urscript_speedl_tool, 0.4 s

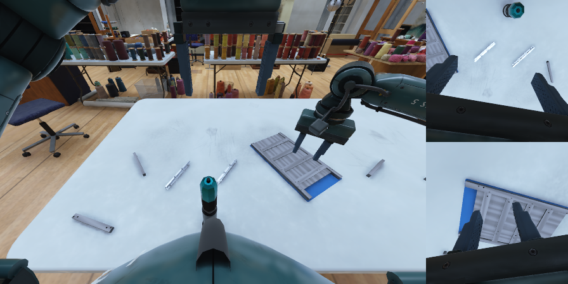R 279 307 296, 0 100 -1, -83 0 55, 45. L 20 91 239, 0 100 0, -100 0 0, 110. Base. Head 0 42. Camera 478, 0 67 74, 100 0 0

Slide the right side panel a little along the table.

speedl(in_tool([-0.161, 0.001, 0.143, 0.01, 0.00, 0.85]), a=5) # right
rq_move(161) # right
speedl(in_tool([0.000, 0.000, 0.000, 0.00, 0.00, 0.00]), a=5) # left
rq_move(0) # left
set_base([0.000, 0.000, 0.000])
set_head([0.00, 0.00])
